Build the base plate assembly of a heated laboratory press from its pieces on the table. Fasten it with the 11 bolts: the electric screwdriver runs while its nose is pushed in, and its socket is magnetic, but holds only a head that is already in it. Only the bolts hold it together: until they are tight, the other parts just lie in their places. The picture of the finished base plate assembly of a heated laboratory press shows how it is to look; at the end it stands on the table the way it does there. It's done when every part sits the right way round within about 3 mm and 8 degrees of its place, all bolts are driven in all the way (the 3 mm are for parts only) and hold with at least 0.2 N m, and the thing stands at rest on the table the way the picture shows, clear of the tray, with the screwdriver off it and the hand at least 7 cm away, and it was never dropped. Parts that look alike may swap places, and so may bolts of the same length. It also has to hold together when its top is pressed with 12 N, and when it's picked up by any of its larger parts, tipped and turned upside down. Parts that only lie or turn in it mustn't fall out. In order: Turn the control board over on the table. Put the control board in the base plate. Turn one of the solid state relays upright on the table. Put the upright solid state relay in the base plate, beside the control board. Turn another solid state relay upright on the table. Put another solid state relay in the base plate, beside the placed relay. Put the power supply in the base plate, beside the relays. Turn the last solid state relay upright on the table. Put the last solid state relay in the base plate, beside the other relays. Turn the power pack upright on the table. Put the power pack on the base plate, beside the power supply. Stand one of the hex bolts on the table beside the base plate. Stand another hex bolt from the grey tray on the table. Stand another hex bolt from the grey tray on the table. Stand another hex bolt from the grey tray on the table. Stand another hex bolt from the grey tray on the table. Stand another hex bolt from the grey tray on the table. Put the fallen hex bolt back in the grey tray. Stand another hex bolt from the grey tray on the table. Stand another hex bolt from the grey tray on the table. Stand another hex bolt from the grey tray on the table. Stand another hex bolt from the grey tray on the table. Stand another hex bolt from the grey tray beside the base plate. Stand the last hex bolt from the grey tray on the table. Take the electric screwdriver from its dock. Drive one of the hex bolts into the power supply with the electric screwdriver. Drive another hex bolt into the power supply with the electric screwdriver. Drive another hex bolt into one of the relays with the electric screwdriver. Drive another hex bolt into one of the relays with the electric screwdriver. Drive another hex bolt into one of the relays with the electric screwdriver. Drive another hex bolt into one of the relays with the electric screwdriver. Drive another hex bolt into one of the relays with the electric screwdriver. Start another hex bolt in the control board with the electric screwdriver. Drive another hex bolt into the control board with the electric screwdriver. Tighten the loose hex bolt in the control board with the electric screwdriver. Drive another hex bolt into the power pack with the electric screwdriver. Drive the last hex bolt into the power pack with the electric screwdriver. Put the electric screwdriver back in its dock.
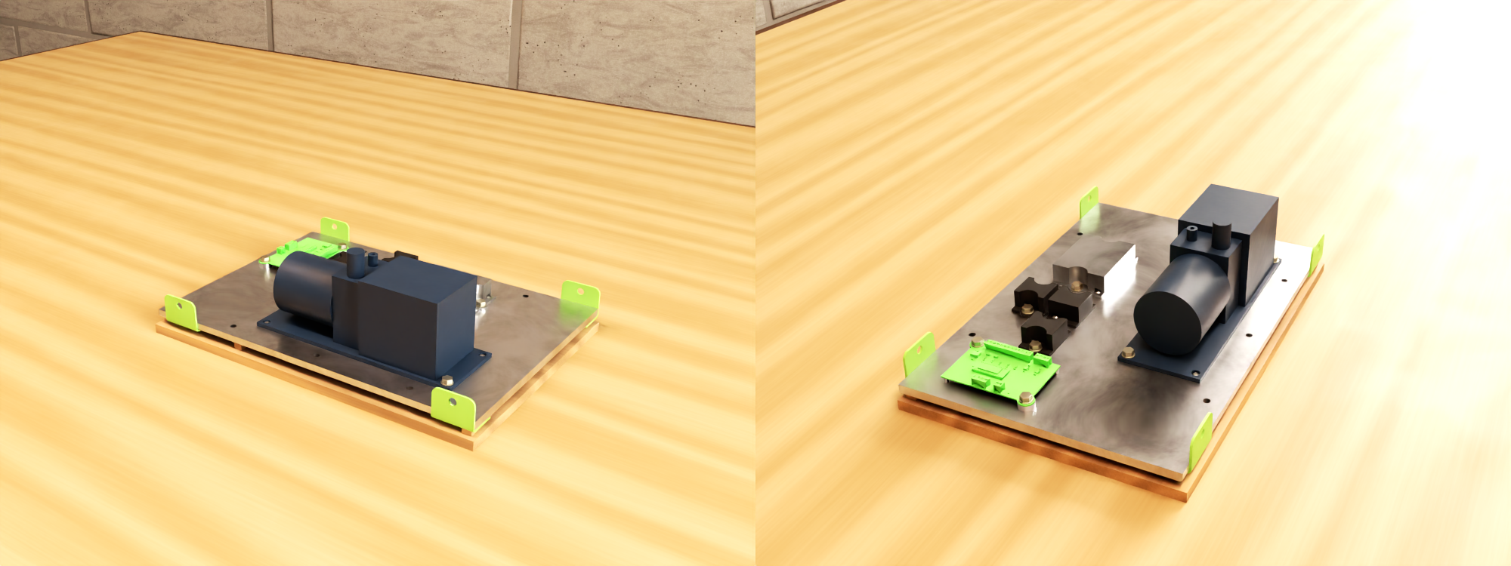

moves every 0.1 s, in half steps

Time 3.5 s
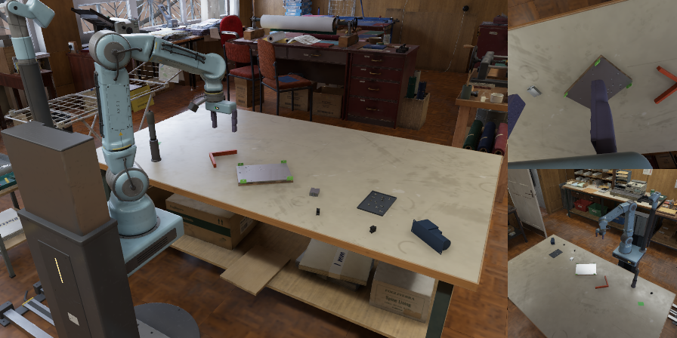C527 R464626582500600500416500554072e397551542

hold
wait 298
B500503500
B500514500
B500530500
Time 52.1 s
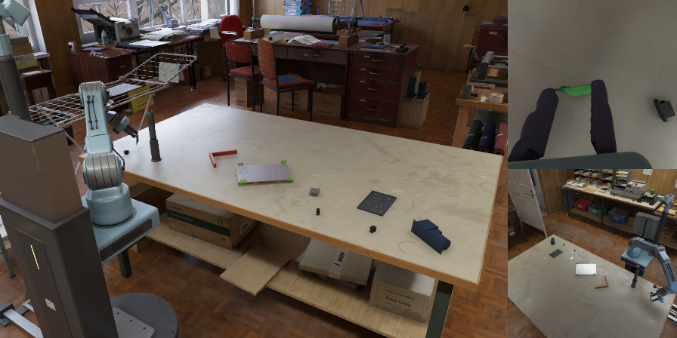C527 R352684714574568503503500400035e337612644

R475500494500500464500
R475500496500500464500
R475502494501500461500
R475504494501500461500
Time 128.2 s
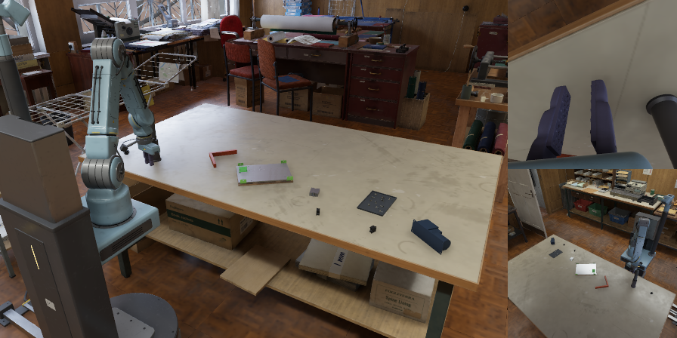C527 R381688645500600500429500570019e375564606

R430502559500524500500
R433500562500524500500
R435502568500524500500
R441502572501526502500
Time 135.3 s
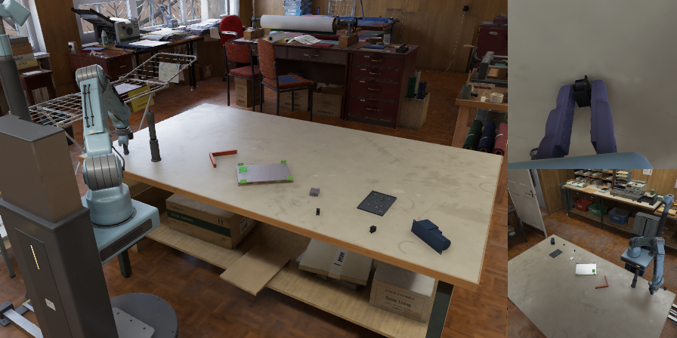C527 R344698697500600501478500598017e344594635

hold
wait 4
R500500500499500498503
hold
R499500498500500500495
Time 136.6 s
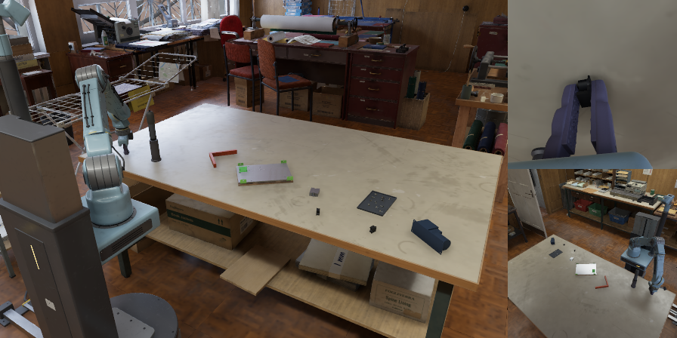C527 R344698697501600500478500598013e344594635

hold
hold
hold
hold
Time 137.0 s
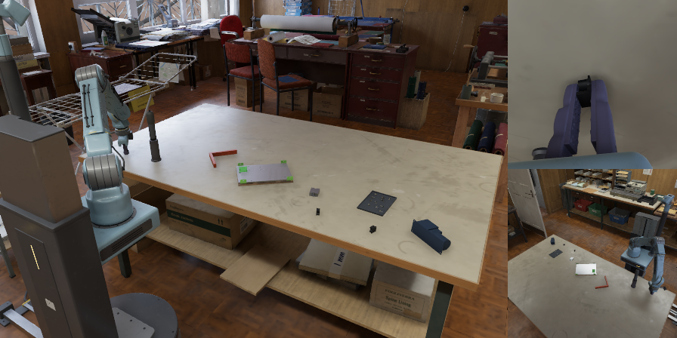C527 R344698697501600500478500598011e344593635

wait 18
R501496502
R501492504500496500500
R503488508500490500500
R502486512500482500500
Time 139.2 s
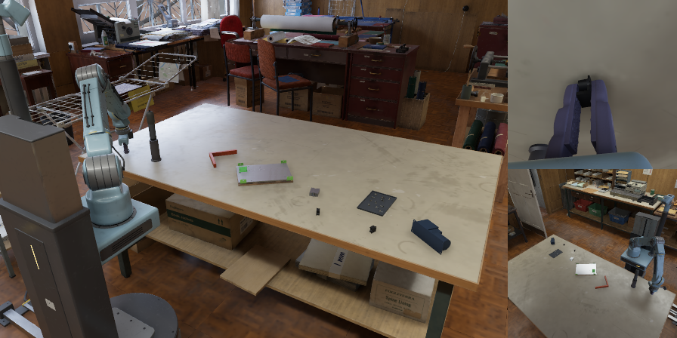C527 R344696698501600500475500597011e345593635

R501488521500474500500
R501492527500468500500
R504498528500466500500
R504500528500466500500
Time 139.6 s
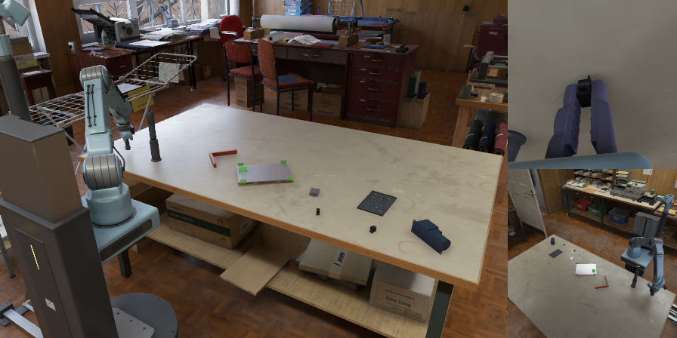C527 R345694703501600501453500588011e348595637

R504500528500466500500
R502500529501464502500
R502500529501464502500
R502502529500466500500
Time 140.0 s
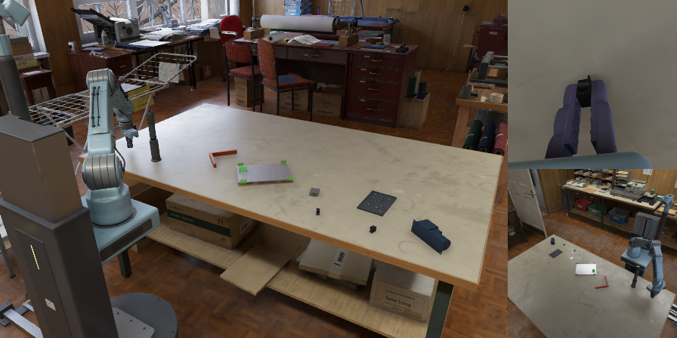C527 R345694708500600501434499575011e352599641

R502500529500466500500
R502502529500466500500
R502502529500466500500
R501504527500466500500
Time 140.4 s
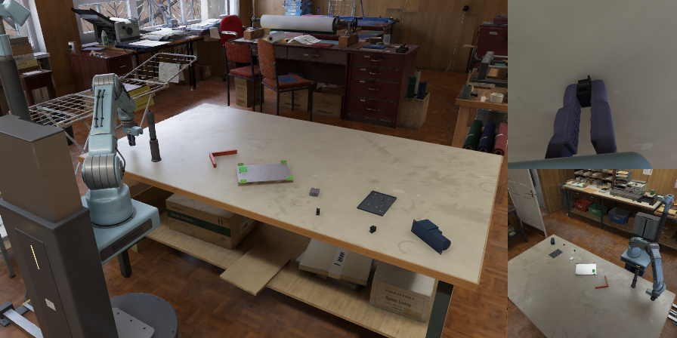C527 R346695716500600500415500552011e355604645

R503506527502468499500
R504508524502470499500
R502506516501480502500
R500506511500488500500
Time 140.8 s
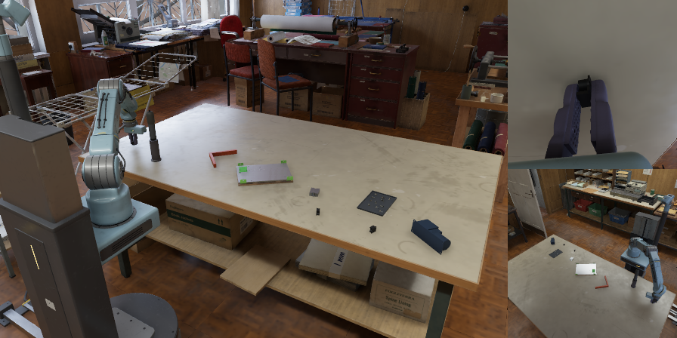C527 R347696721499600501406499533011e357609647

R499504504500494500500
hold
hold
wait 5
R500502500
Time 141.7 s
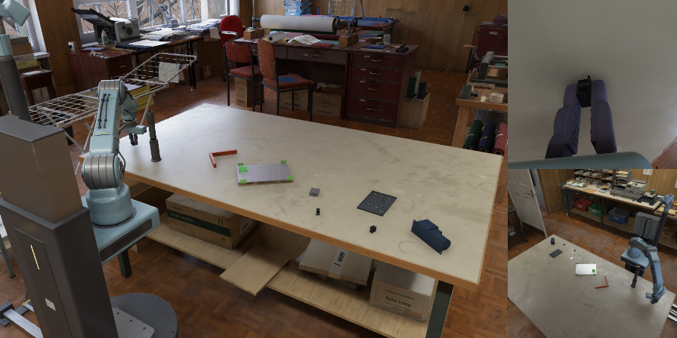C527 R347697721499600501405499530011e357610648

R500504500
R500506500
R500506500
R500508500
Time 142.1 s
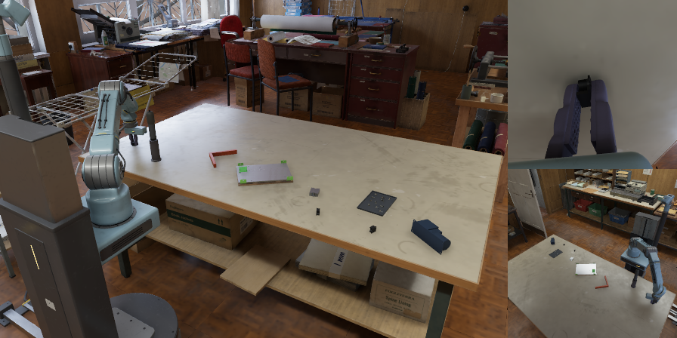C527 R347698721499600501405499530011e357611648

hold
R500500500
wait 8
R500500500500500500514
R500500500500500500506
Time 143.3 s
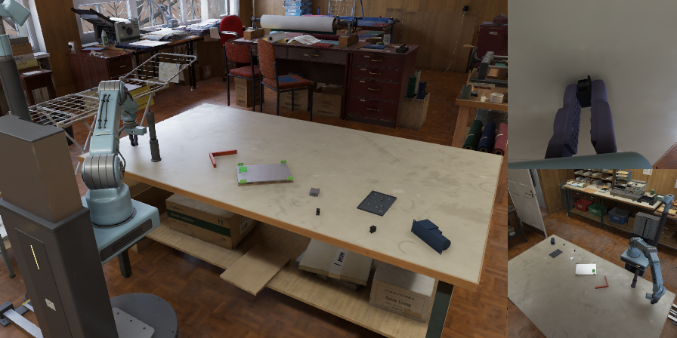C527 R347698721499600501405499530017e357611648

hold
hold
hold
R498498501
R498490501
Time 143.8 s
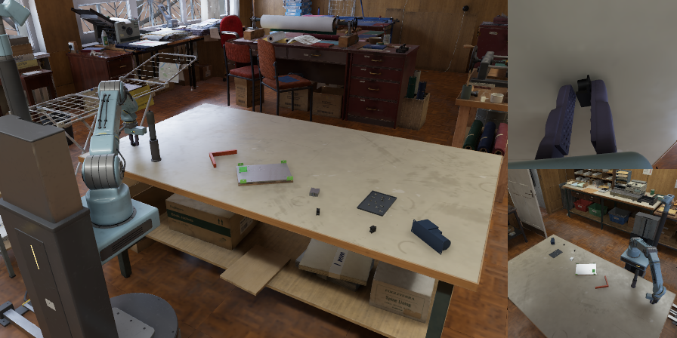C527 R346698721499600501405499530017e357611648

R498476501
R498464501
R498464501
R500474500
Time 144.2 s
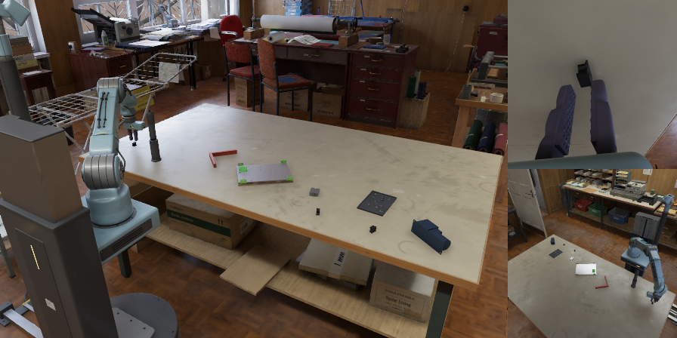C527 R346690721499600501405499530017e357608647

hold
R500498500
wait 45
R502500499
B500501500
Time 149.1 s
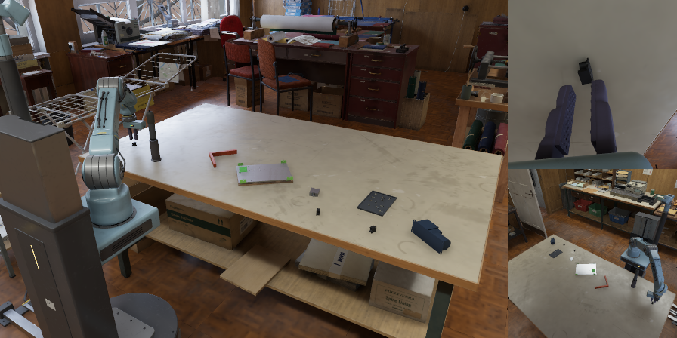C527 R346690721499600501405499530017e357607646

R501500497
R503500497 B500502500
R505498496 B500503500
R506500498 B500504500
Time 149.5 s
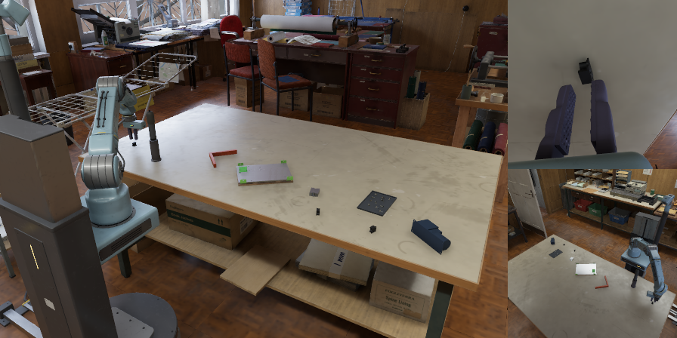C527 R346690721499600501405499530017e357606646

R507500495 B500504500
R509500495 B500504500
R507500495 B500504500
R509502495 B500505500
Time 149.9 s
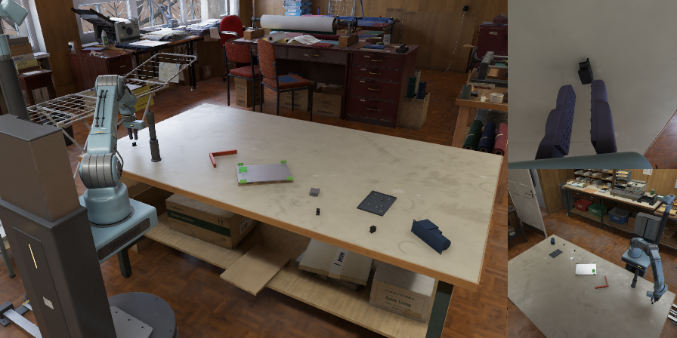C527 R346690721499600501405499530017e356605647

R511500494 B500506500
R511500494 B500507500
R510500492 B500507500
R512500492 B500507500
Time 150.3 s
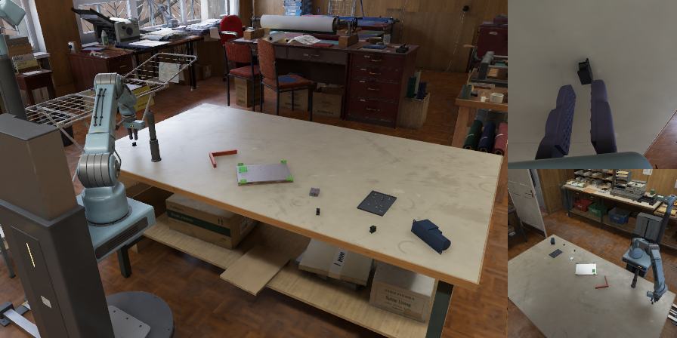C527 R346690721499600501405499530017e355604648

R514498491 B500508500
R514500491 B500509500
R516500490 B500509500
R517500489 B500509500
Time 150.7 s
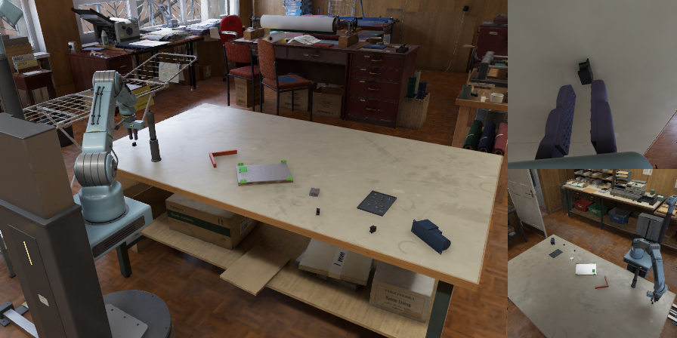C527 R346690721499600501405499530017e354601649

R517500489 B500510499
R515500488 B500510499
R517500489 B500511500
R519500489 B500511500
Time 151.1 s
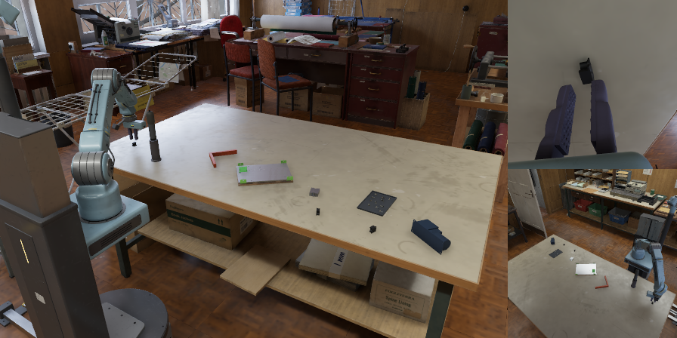C527 R346690721499600501405499530017e352599650

R521500488 B500512500
R521500486 B500512500
R521500486 B500512500
R522500486 B500513500
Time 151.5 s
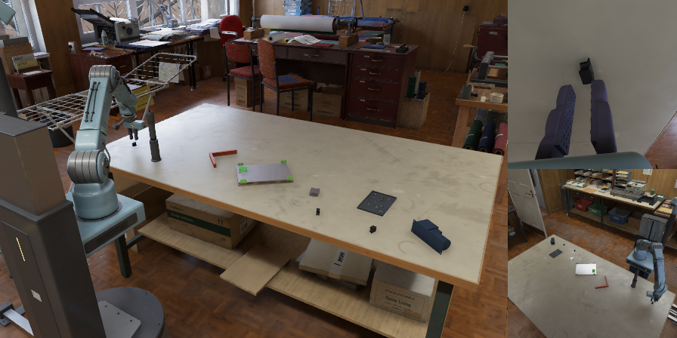C527 R347690721499600501405499530017e350596651

R524498485 B500513500
R522500486 B500514500
R522500486 B500514500
R524502485 B500515500
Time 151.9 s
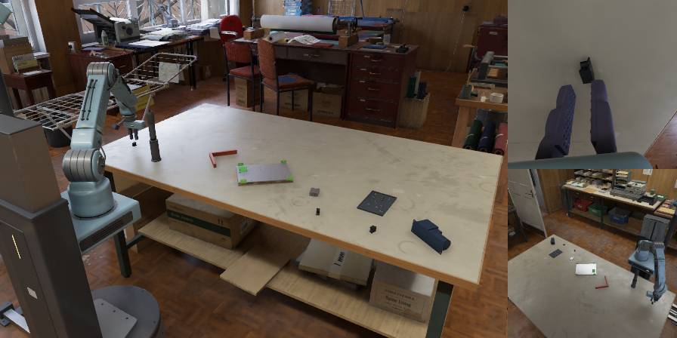C527 R346690721499600501405499530017e348594653

R526500482 B500515500
R526498482 B500515500
R526500484 B500515500
R526500484 B500515499
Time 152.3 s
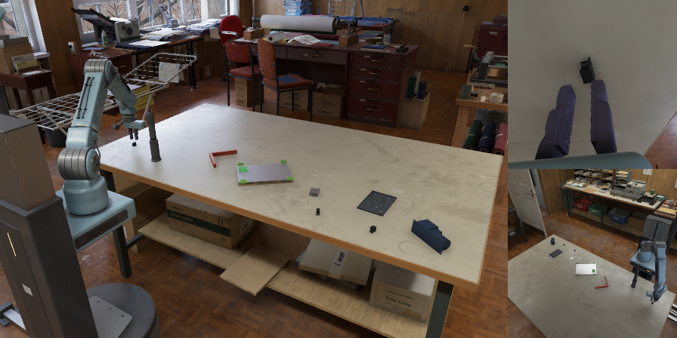C527 R347690721499600501405499530017e346591654

R526500482 B500515499
R526500484 B500516500
R530500483 B500517500
R527500482 B500517500
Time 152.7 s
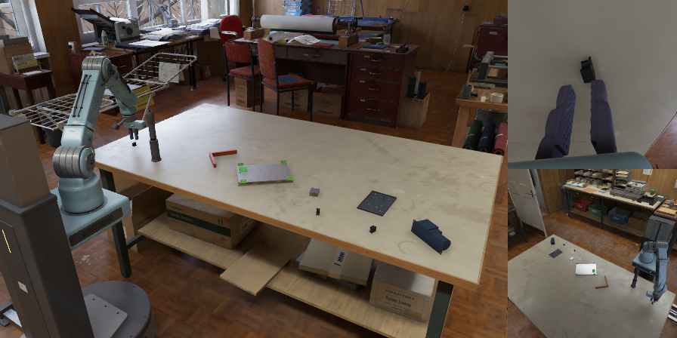C527 R347690721499600501405499531017e344589656

R527500482 B500516500
R529500481 B500516500
R527500482 B500517500
R529498481 B500518500
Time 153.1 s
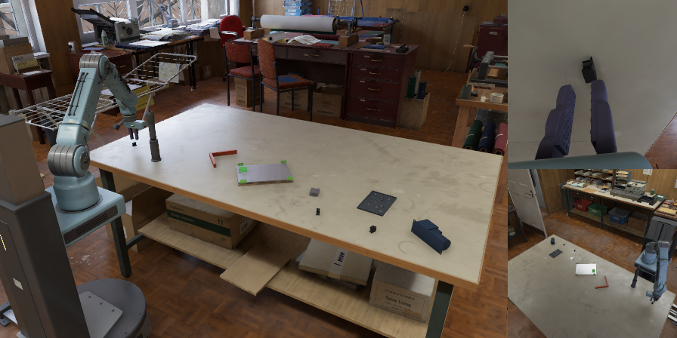C527 R347690721499600501405499531017e341587658

R527500482 B500517500
R529500481 B500517500
R529500481 B500517500
R529500481 B500518499
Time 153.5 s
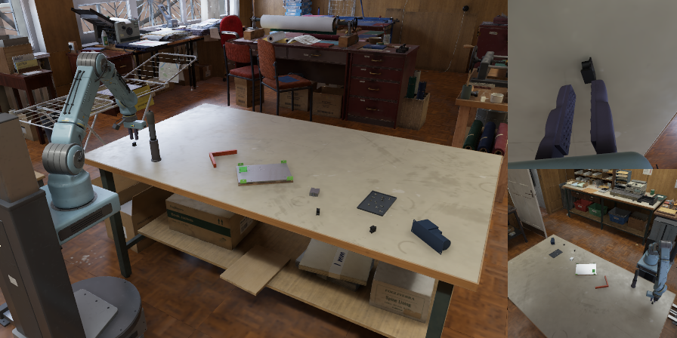C527 R347690721499600501405499530017e338585660

R531500480 B500518499
R529502481 B500517500
R527500482 B500517500
R529498481 B500517500
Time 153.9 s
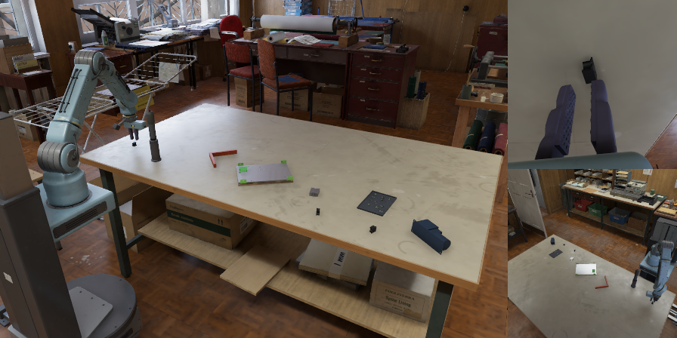C527 R347690721499600501405499531017e336584662

R531500480 B500518500
R529500481 B500518500
R529500481 B500518500
R529500481 B499517500
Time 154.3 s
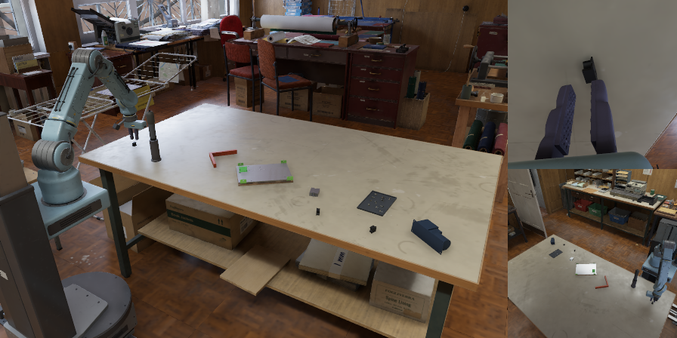C527 R347690721499600501405499531017e333582664

R529500481 B499517500
R529500481 B501517500
R528502484 B501517499
R527500482 B499517499
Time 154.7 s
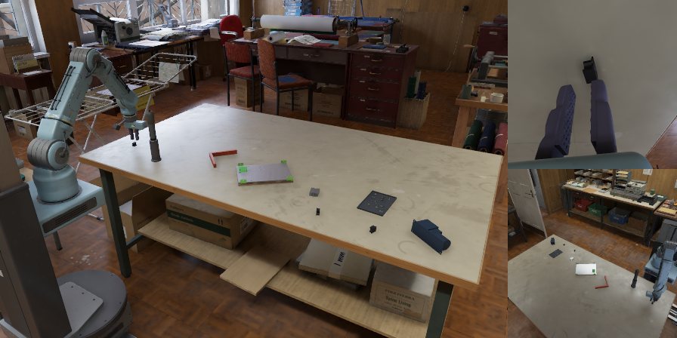C527 R348690721499600501405499531017e330581665

R527498480 B499517500
R528500484 B500516500
R530500483 B500517500
R527498482 B500517500
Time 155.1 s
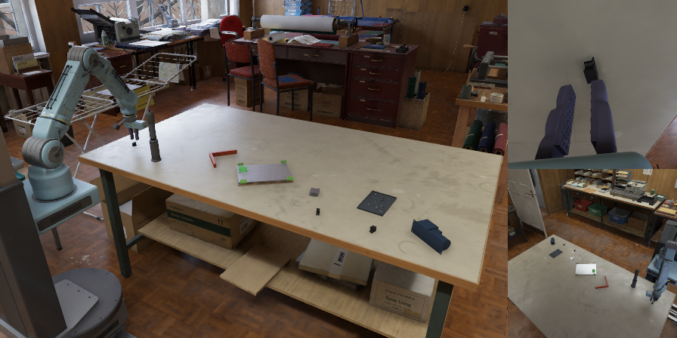C527 R347690721499600501405499531017e328580667

R526500482 B500516500
R526502482 B500515500
R526500482 B500515500
R524500485 B500515500
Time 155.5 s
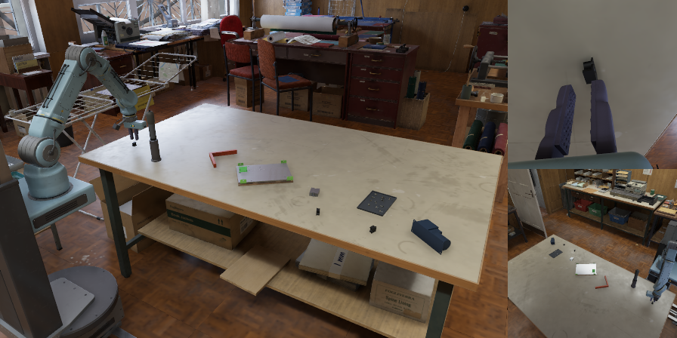C527 R347690721499600501405499531017e325580668

R526500484 B500515500
R524500485 B500514500
R524500483 B500514500
R522500486 B500514499
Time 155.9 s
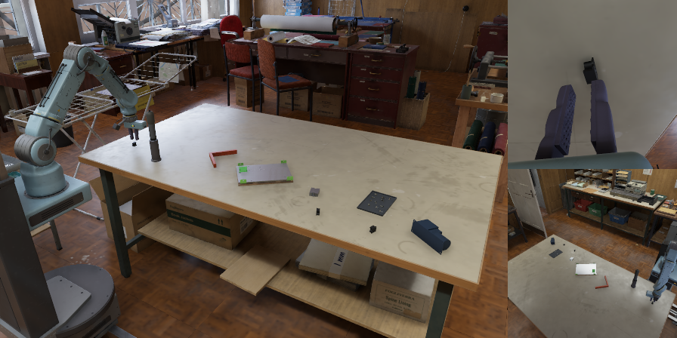C527 R347690721499600501405499531017e323579670

R522500486 B500514499
R522500486 B500513500
R522500486 B500512500
R521500486 B500512500
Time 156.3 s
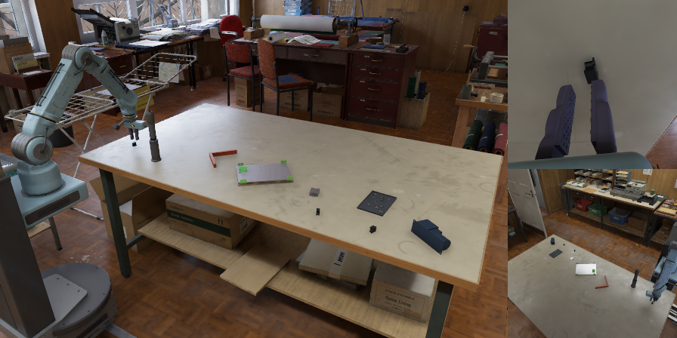C527 R348690720499600501405499531017e321579671

R521500486 B500512500
R517500489 B500512500
R519500489 B500511500
R517500489 B499510500
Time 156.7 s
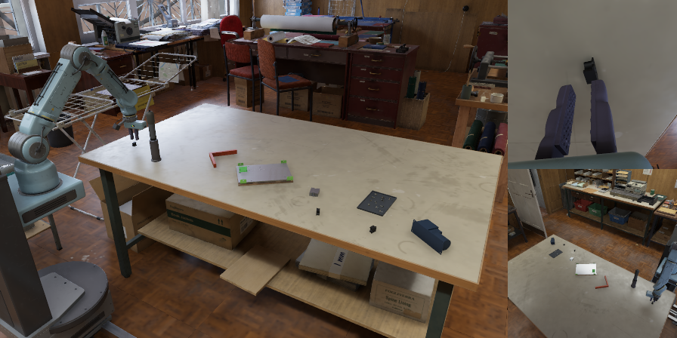C527 R347690721499600501405499531017e319579672

R517500489 B499510500
R517498488 B501510500
R516500490 B501509500
R514500491 B499508500
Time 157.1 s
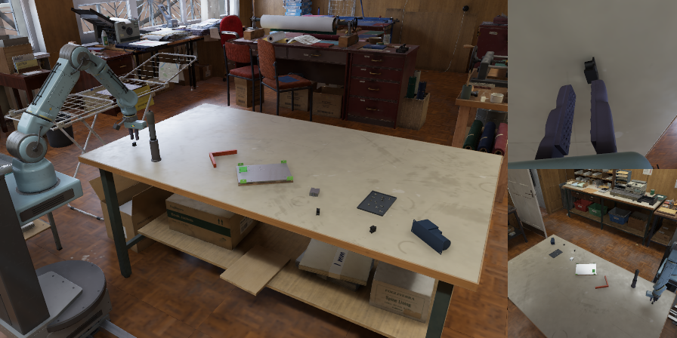C527 R348690720499600501405499531017e317579673

R514500491 B499508500
R514500491 B500508500
R513500493 B500508500
R508500493 B500507500
